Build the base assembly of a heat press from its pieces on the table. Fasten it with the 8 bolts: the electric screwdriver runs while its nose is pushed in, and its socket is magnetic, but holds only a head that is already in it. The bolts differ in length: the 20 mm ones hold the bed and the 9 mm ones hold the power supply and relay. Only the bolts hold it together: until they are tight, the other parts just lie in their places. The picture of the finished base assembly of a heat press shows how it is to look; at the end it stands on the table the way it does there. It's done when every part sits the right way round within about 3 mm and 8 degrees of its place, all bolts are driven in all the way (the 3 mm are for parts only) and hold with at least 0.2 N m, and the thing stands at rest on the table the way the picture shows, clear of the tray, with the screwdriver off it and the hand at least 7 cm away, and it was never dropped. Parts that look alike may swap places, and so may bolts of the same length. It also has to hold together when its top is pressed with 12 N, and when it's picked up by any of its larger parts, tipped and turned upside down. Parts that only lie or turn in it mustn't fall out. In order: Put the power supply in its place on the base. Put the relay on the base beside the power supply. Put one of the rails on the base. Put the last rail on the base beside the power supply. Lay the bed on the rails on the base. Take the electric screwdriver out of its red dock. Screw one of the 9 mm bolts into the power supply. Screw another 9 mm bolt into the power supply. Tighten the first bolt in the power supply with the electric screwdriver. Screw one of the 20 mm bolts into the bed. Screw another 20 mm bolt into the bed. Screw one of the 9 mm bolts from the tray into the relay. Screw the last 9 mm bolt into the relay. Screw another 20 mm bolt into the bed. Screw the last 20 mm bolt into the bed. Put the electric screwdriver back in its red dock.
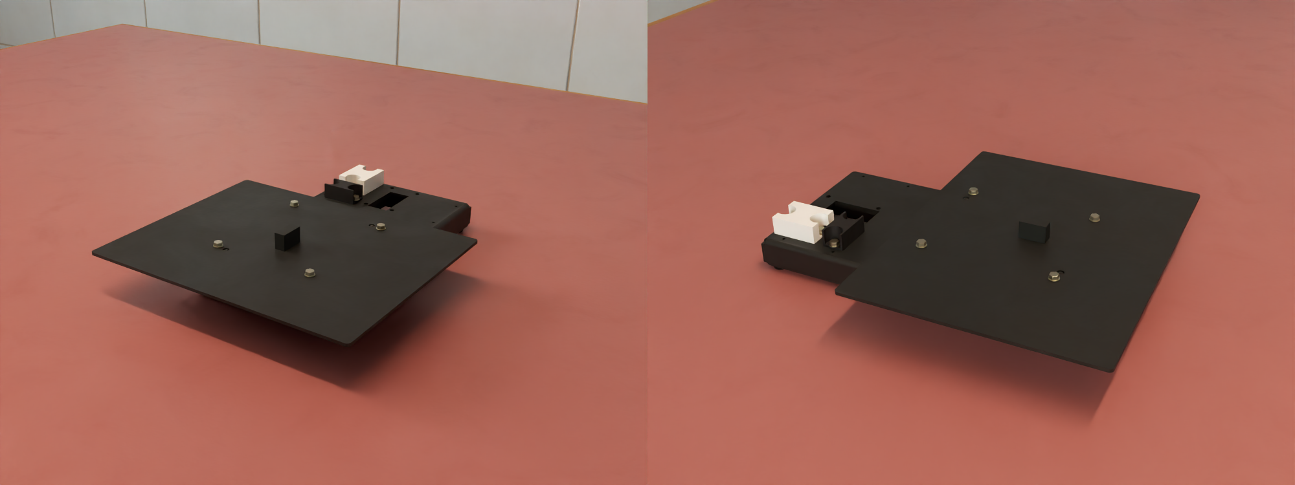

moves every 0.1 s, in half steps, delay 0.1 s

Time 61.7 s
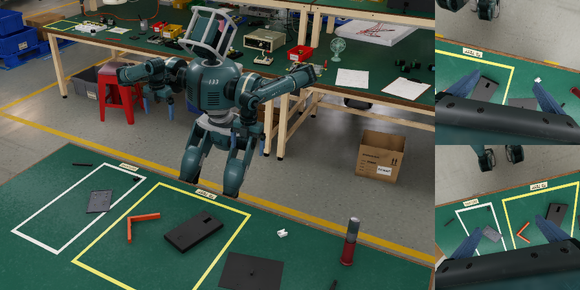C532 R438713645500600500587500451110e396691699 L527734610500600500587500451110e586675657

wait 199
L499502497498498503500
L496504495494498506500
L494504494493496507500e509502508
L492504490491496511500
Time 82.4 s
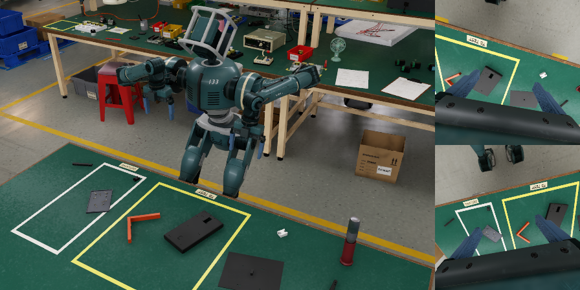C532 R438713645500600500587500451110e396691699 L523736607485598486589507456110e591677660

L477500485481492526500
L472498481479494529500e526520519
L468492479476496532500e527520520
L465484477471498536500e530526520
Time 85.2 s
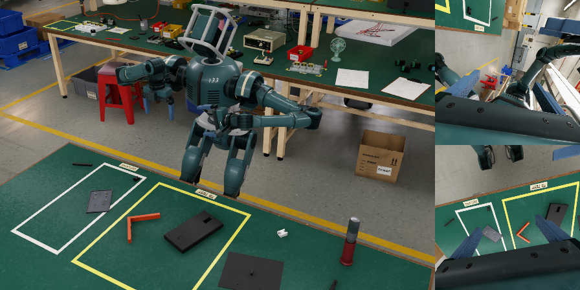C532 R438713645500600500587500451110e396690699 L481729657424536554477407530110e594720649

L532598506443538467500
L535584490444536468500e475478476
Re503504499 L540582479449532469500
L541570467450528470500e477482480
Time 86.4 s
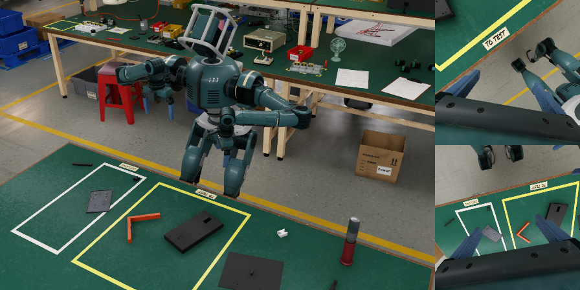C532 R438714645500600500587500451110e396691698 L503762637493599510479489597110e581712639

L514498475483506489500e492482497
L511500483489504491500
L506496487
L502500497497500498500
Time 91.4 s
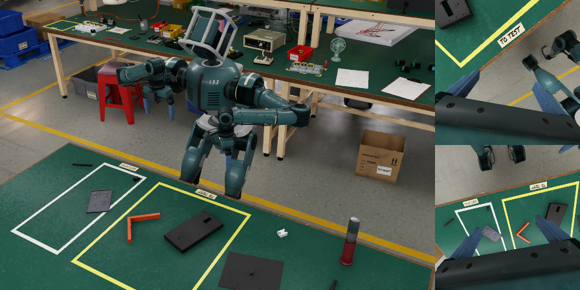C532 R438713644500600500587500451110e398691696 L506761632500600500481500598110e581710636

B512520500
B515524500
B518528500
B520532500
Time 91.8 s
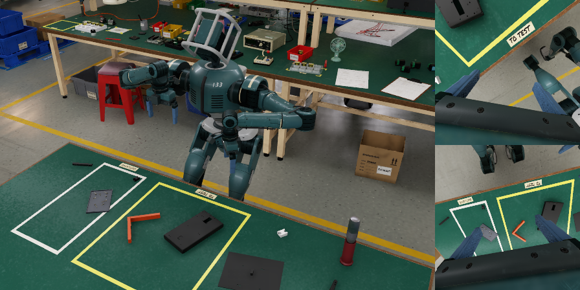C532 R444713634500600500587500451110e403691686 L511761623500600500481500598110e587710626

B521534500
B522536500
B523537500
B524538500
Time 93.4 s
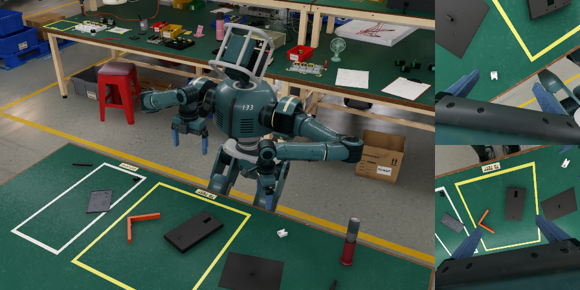C532 R474713580500600500587500451110e433691633 L542761568500600501481499598110e617710573

hold
hold
hold
hold
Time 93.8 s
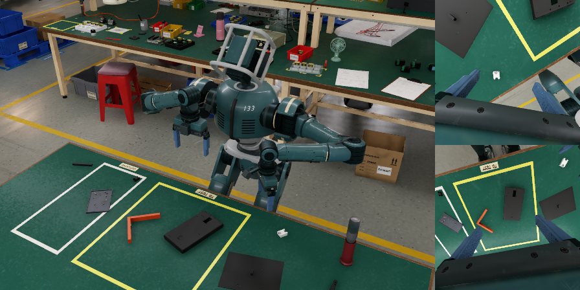C532 R474713579500600500587500451110e433691633 L542761567500600500481500598110e617710572

hold
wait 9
R498502503
R491506511e485498512
R480514520500502500460e471494526
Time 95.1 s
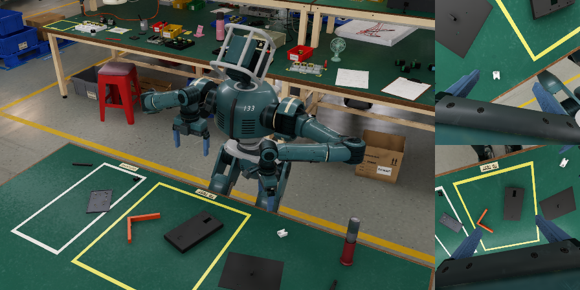C532 R474713580500600500587500451110e432691634 L542761567500600500481500598110e617710572

R468522531500502500460e457488541
R458530542500502500460e447484556
R450538551500504500460e442478570
R445544555500504500468e444480578
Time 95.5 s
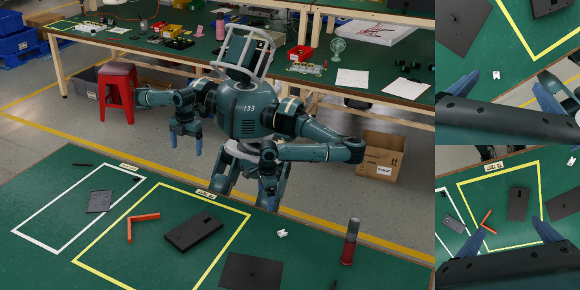C532 R467719587499600500587500450087e421688645 L542761567500600500481500598110e617710572

R443546558501504498500
R444548559501504498500e448518569
R444550559
R446550558500504500500
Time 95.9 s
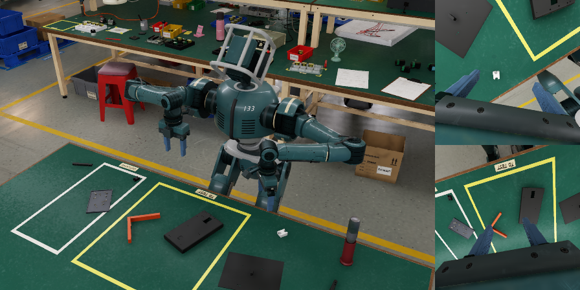C532 R455729599500600500585500447060e410690660 L542761567500600500481500598110e617710572

R445552555
R445554555502504501500
R444554556502504501500
R446556558500504500500
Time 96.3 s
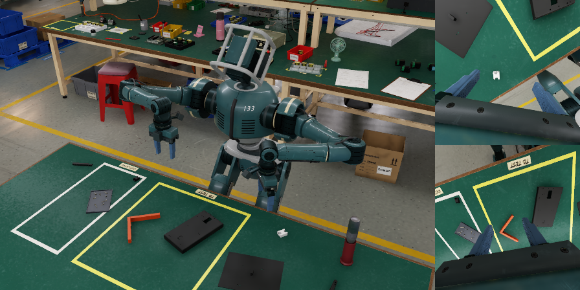C532 R443740611500600500584500445060e402698675 L542761567500600500481500598110e617710572

R444556556500504500500e481532581
R444558556502504501500
R445558555502504501500
R447560556500504500500
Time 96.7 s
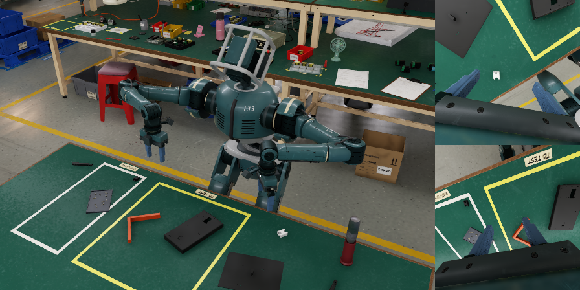C532 R431752623500600500582500443060e398706692 L542761567500600500481500598110e617710572

R446560558500504500500
R444562559500504500500
R446562558500504500500
R446564558500504500500
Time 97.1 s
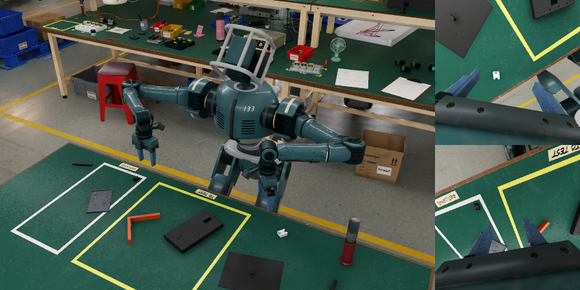C532 R419765635500600500580500440060e399713709 L542761567500600500481500598110e617710572

R444566556500504500500
R445564555502504501500
R451556549
R463544538500502500500
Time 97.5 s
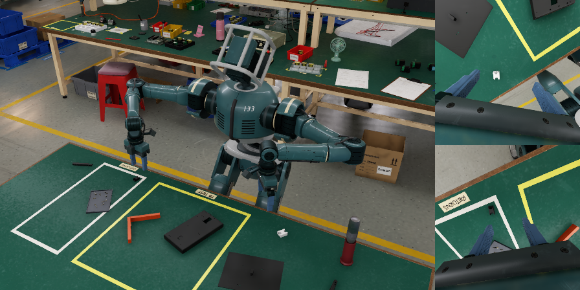C532 R408779646500600500579500438060e403716722 L542761567500600500481500598110e617710572

R475532527
R487518516
R496508507
R499502502
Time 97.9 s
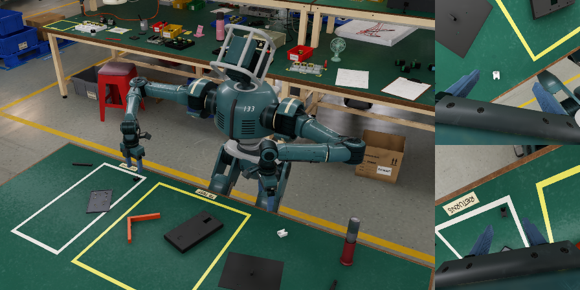C532 R403785651500600500578500438060e404717725 L542761567500600500481500598110e617710572

hold
hold
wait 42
R500502500500502500500
R500508500500504500470
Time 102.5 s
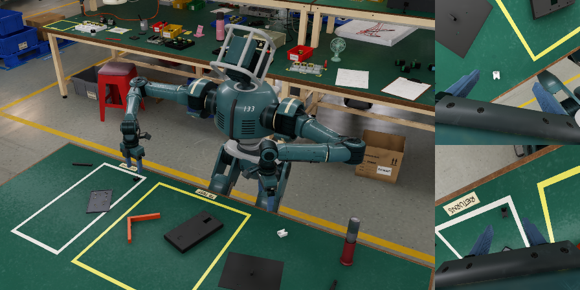C532 R403785651500600500578500437060e404717725 L542761567500600500481500598110e617710572

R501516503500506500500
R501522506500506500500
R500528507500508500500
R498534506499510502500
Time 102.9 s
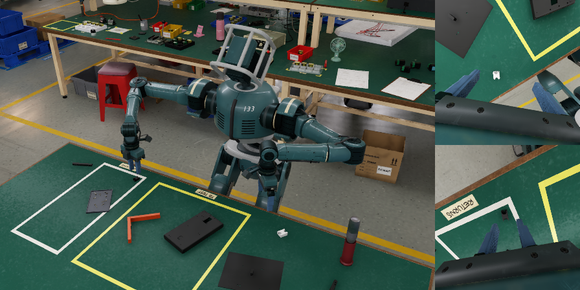C532 R403789652500600500575500434030e404717725 L542761567500600500481500598110e617710572

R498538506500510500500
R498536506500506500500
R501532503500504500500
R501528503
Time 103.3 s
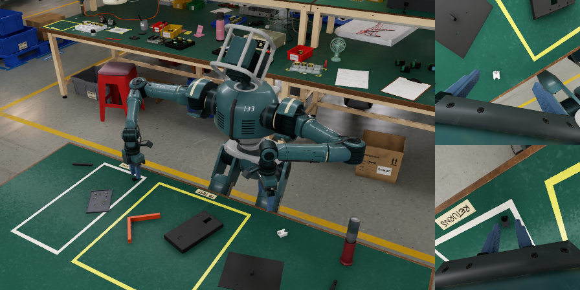C532 R403797653500600500571500430030e404718724 L542761567500600500481500598110e617710572

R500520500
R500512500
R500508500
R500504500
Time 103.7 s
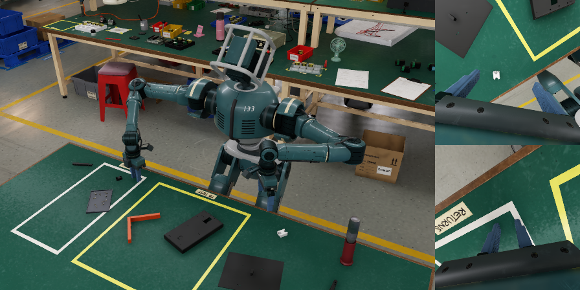C532 R403800653500600500571500430030e404718723 L542761567500600500481500598110e617710572

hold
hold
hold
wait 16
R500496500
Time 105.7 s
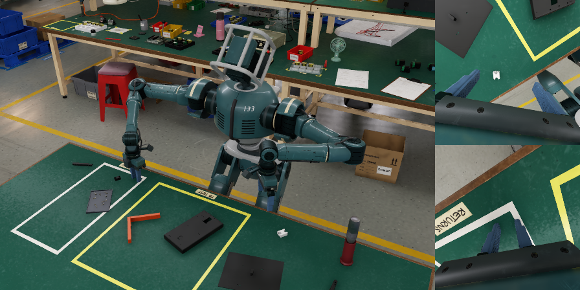C532 R403800653500600500571500430030e404718723 L542761567500600500481500598110e617710572

R500490500
R500478500
R500468500
R500460500500500500530
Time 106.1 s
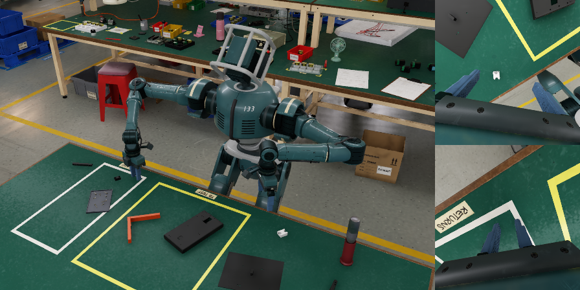C532 R403796653500600500571500430030e404718725 L542761567500600500481500598110e617710572

R500458500
R500462500
R500468500
R500476500
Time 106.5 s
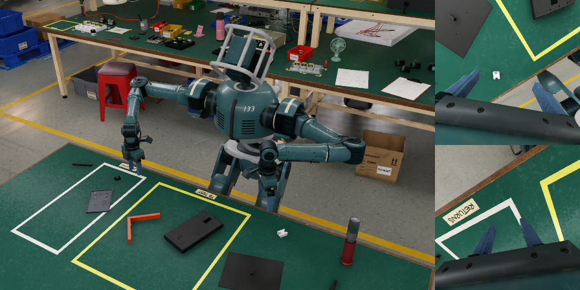C532 R403788653500600500571500430059e405717727 L542761567500600500481500598110e617710572

R500482500
R500488500
R500492500
hold
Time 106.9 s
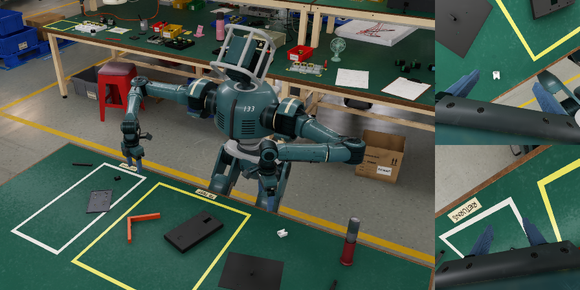C532 R403785653500600500571500430060e405717727 L542761567500600500481500598110e617710572

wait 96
R497500501500502500500
R490498501500506500500
R480496501500510500500
R466494501500514500500
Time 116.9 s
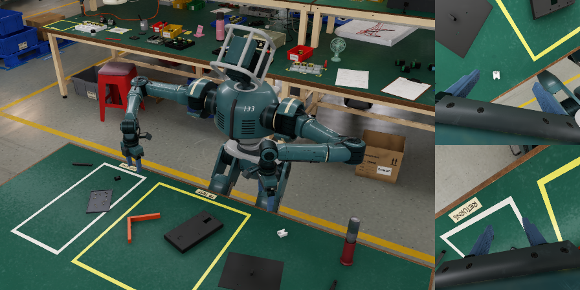C532 R401785653500600500569500428060e405717727 L542761567500600500481500598110e617710572

R450494503500520500500
R438498503500526500500
R435502505500530500500
R440504504500528500500
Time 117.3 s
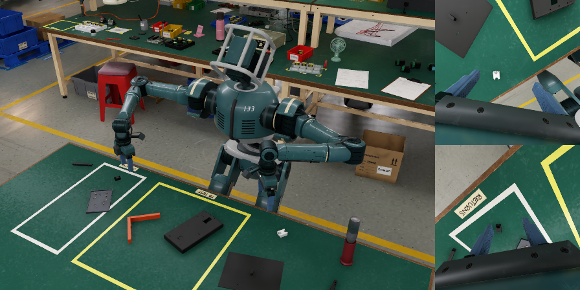C532 R390784654500600500557500418060e405717726 L542761567500600500481500598110e617710572

R448504502501522503500
R463504502501516503500
R477504502500510500500
R490502501
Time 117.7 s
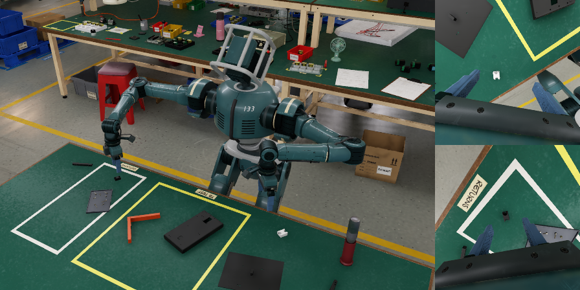C532 R381785654500600500544500410060e404717725 L542761567500600500481500598110e617710572

hold
hold
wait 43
R500502500
R500506500
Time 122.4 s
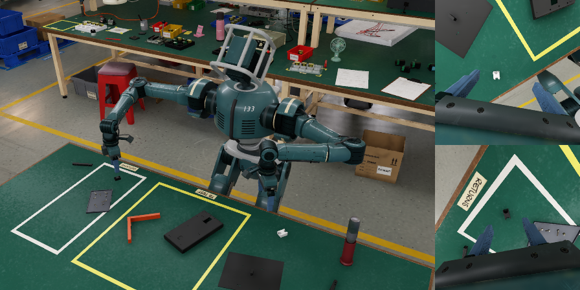C532 R380785654500600500543500410060e404717724 L542761567500600500481500598110e617710572

R500512500500502500470
R500518500
R501526503
R501532503
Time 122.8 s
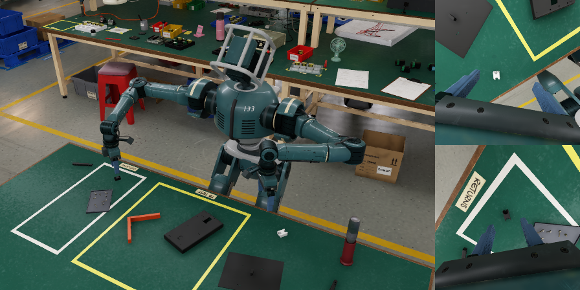C532 R380788654500600500542500409044e404717724 L542761567500600500481500598110e617710572

R502536501500502500500
R502536501
R501534503e497496491
R500530500
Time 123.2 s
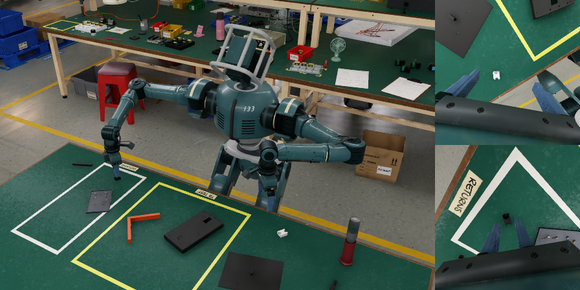C532 R380795655500600500541500409030e403717722 L542761567500600500481500598110e617710572

R500524500
R500518500
R500510500
hold
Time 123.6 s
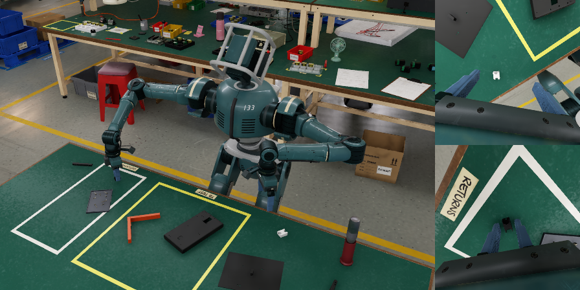C532 R381800655500600500541500409030e403718721 L542761567500600500481500598110e617709572

hold
R500500500
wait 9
R500500500500500500470
hold
hold
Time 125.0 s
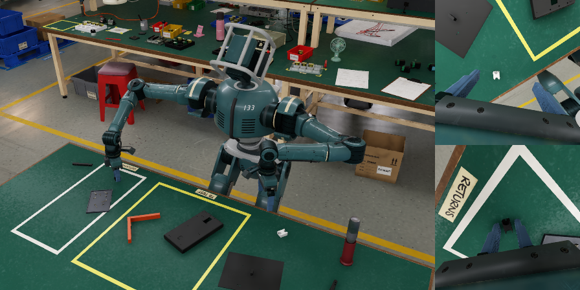C532 R381800655500600500541500409022e403718721 L542761567500600500481500598110e617709572

hold
hold
hold
R500498500
R500496500
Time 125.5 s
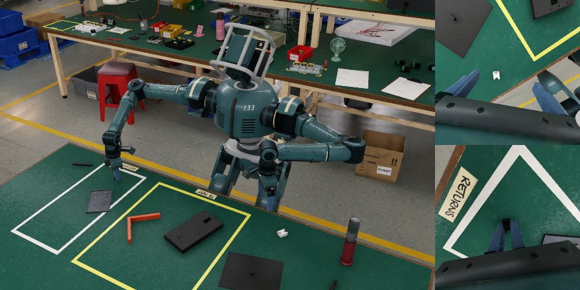C532 R381800655500600500541500409013e403718721 L542761567500600500481500598110e617709572

R500488500
R500480500
R500472500
R499468502
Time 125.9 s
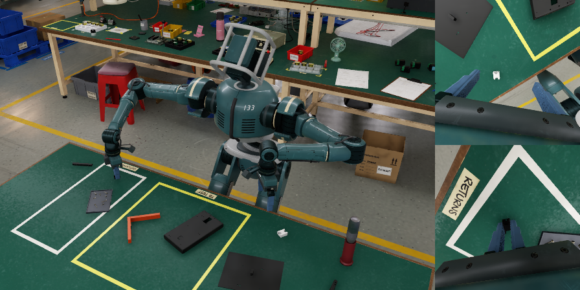C532 R381796655500600500541500409013e403717722 L542761567500600500481500598110e617709572

R500466500
R500470500
R500476500
R500486500
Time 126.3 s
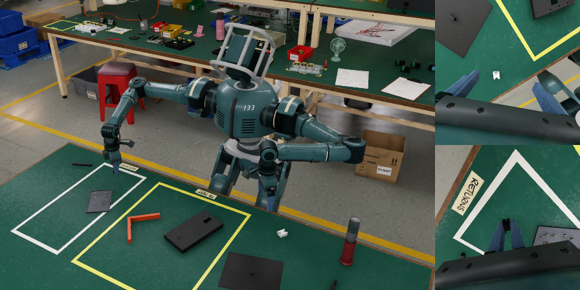C532 R380790655500600500541500409013e404716724 L542761567500600500481500598110e617709572

R500492500
hold
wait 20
R501500498
R509498494500502500500
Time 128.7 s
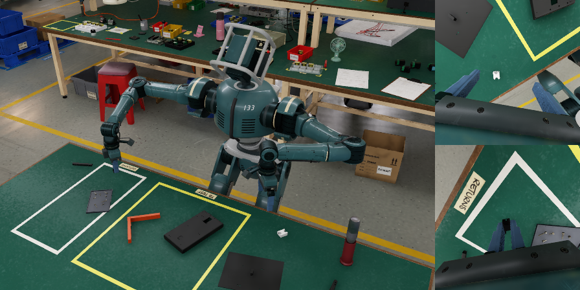C532 R380789655500600500541500409013e404716724 L542761567500600500481500598110e617709572

R518496488500506500500
R534492474500512500500
R551490462500518500500
R565488452500524500500
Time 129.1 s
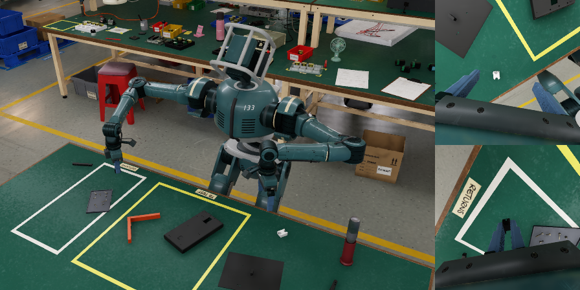C532 R386788651500600500536500407013e403716722 L542761567500600500481500598110e617709572

R573486443500526500500
R578486439500528500500
R580488440500528500500
R580490440500530500500
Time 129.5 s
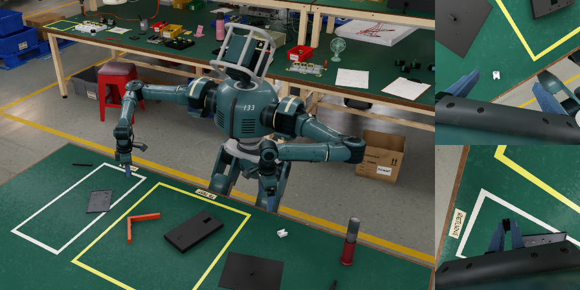C532 R401785639499600500517500401013e400718712 L542761567500600500481500598110e617709572

R580492440500530500500e487502429
R580494440498530499500
R580494440498528499500
R579496442500528500500
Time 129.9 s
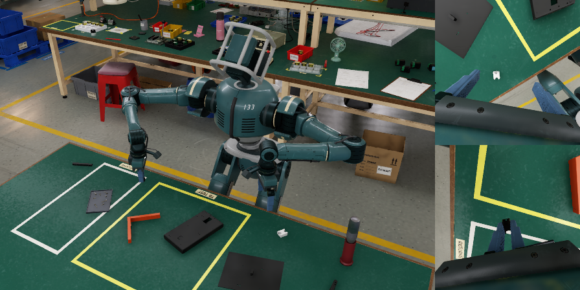C532 R419784627499600500496500400013e398719696 L542761567500600500481500598110e617709572

R579498442500528500500e502504413
R580498440500530500500
R581498438498530499500
R582500437498530499500
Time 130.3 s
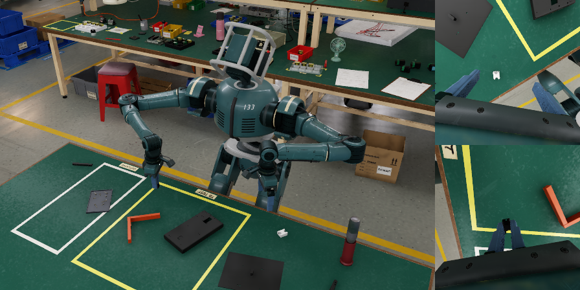C532 R436783614499600501475500403013e400720677 L542761567500600500481500598110e617709572

R579502437498528499500
R579502437500528500500e534506408
R578502439500528500500
R580504440500530500500
